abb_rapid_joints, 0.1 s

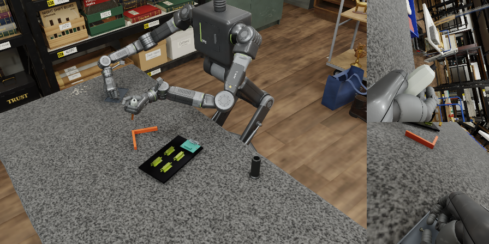R joints 41 44 -33 60 91 -76 -60, 500 -340 9, -18 11 -98, 53 85 0, 1, tips 18 35 106, 19 59 108, 6 43 74, -10 40 66, -22 39 60. L joints 46 16 -55 86 144 54 12, 670 49 257, 81 -52 25, -58 -72 37, 0, tips 34 -65 102, 20 -41 64, 6 -39 65, -10 -35 61, -22 -33 58. Torso joints 293. Base. Camera 1222 1295 1155, -46 -64 -61, -78 62 -5
T_ROB_R: MoveAbsJ [41.5,43.9,-33.5,60.3,91.1,-75.9,-59.9], vmax, fine, tool0;
T_ROB_R: g_MoveTo 1.3;
T_ROB_R: Set_thumb [17.8,35.0,106.2];
T_ROB_R: Set_index [18.5,59.2,107.7];
T_ROB_R: Set_middle [6.1,43.3,74.2];
T_ROB_R: Set_ring [-10.0,40.5,66.2];
T_ROB_R: Set_little [-21.6,38.8,60.0];
T_ROB_L: MoveAbsJ [46.1,15.7,-54.6,86.3,143.7,53.8,11.9], vmax, fine, tool0;
T_ROB_L: g_MoveTo 0.0;
T_ROB_L: Set_thumb [34.5,-64.6,101.9];
T_ROB_L: Set_index [20.5,-40.9,64.3];
T_ROB_L: Set_middle [5.5,-39.1,64.9];
T_ROB_L: Set_ring [-9.7,-35.1,60.6];
T_ROB_L: Set_little [-22.0,-33.1,58.0];
Set_torso [292.7];
Set_base [0.0,0.0,0.0];

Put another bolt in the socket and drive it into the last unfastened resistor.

T_ROB_R: MoveAbsJ [41.6,43.0,-33.7,58.7,91.0,-76.0,-61.7], vmax, fine, tool0;
T_ROB_R: g_MoveTo 1.2;
T_ROB_R: Set_thumb [18.1,34.6,106.2];
T_ROB_R: Set_index [18.7,58.6,107.4];
T_ROB_R: Set_middle [6.1,43.3,73.8];
T_ROB_R: Set_ring [-10.0,40.5,66.3];
T_ROB_R: Set_little [-21.5,38.9,60.1];
T_ROB_L: MoveAbsJ [46.2,15.7,-54.6,86.5,144.2,54.0,11.5], vmax, fine, tool0;
T_ROB_L: Set_thumb [34.3,-64.9,102.0];
T_ROB_L: Set_index [20.8,-47.0,57.5];
T_ROB_L: Set_middle [5.0,-47.1,59.9];
T_ROB_L: Set_ring [-10.7,-43.2,54.8];
T_ROB_L: Set_little [-21.2,-40.0,50.0];
